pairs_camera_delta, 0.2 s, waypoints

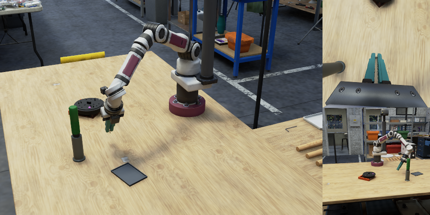R -205 83 1550, -20 57 80, 90 -21 37, 6. Camera 1605, -1 -89 -45

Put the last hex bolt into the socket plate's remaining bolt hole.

position x=-28 y=-27 z=+47 rotation rx=+8.0 ry=-1.1 rz=+3.9 grip=-6
